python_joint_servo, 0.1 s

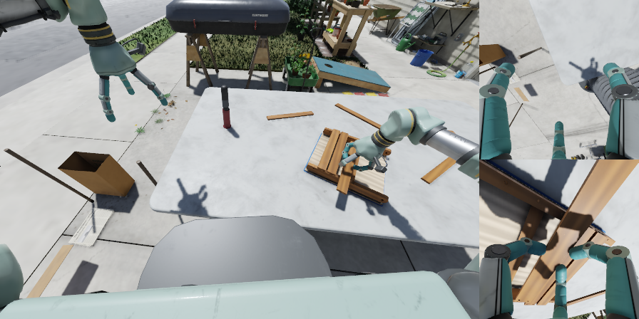R joints 64 72 -70 89 -116 89 115, 480 -465 839, 13 18 -98, 58 79 22, 35, tips 0 -30 133, 19 15 131, -19 15 131. L joints 120 38 -109 77 -107 118 -94, 553 281 1098, 0 0 -100, 0 -100 0, 142, tips 0 82 147, 71 -41 147, -71 -41 147. Torso joints 330. Base. Head -3 51. Camera 102 -5 1359, 63 -3 -77, -5 -100 0
right.servo_j([1.113, 1.254, -1.220, 1.562, -2.032, 1.552, 2.010])
right.gripper.move(0.035)
right.move_thumb(0.000, -0.030, 0.133)
right.move_index(0.019, 0.015, 0.131)
right.move_middle(-0.019, 0.015, 0.131)
left.servo_j([2.091, 0.670, -1.898, 1.344, -1.875, 2.055, -1.636])
left.gripper.move(0.142)
left.move_thumb(0.000, 0.082, 0.147)
left.move_index(0.071, -0.041, 0.147)
left.move_middle(-0.071, -0.041, 0.147)
torso.move(0.330)
base.move(0.000, 0.000, 0.000)
head.move(-0.054, 0.882)

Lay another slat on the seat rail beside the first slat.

right.servo_j([1.113, 1.250, -1.219, 1.549, -2.026, 1.553, 1.999])
right.gripper.move(0.021)
right.move_thumb(0.000, -0.022, 0.130)
right.move_index(0.017, 0.010, 0.130)
right.move_middle(-0.017, 0.009, 0.130)
